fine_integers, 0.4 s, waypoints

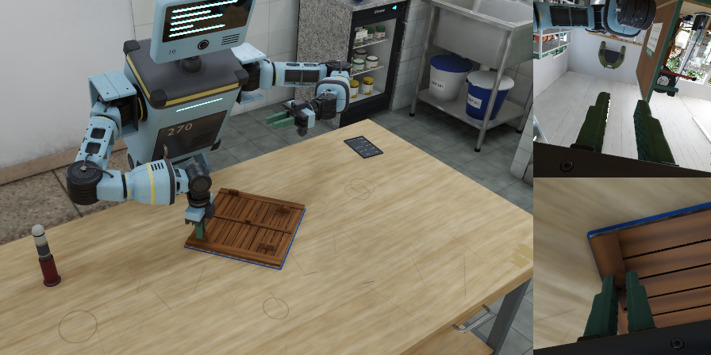R 442 -160 51, -1 0 -100, -62 79 1, 10. L 435 107 360, 0 -100 0, 100 0 0, 26. Base. Camera 1581 -731 1143, -67 48 -57, 57 82 3
44177,-16010,5092,10221,-29637,-76,1005,43535,10702,35984,12129,12049,-12081,2596,0,0,0

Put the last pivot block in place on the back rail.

44175,-16010,4814,10205,-29653,-77,0,43533,10705,35975,12120,12059,-12087,2595,2,-1,0
